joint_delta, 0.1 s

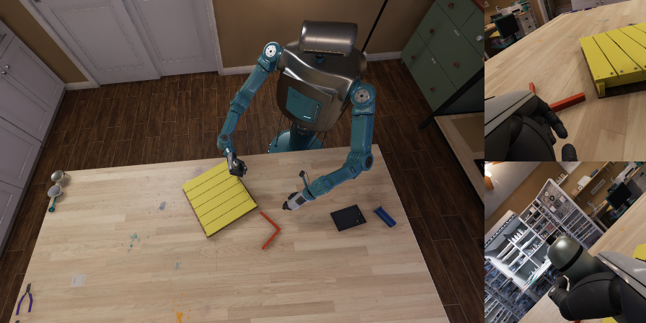R joints 57 14 -37 64 113 -41 15, 641 17 204, -20 98 -2, 98 20 -3, 0, tips 35 64 103, 20 37 68, 6 37 68. L joints 45 32 -24 90 49 -73 30, 598 221 67, -11 -40 -91, -99 1 11, 3, tips 18 -34 106, 18 -61 108, 6 -43 74. Torso joints 237. Base. Camera 955 301 1157, -32 -32 -89, -62 78 -6

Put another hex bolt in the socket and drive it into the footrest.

R495496505491506497492500t499501499i502508489m500510490 L477560527515543509427501t500500500i500500500m500500500
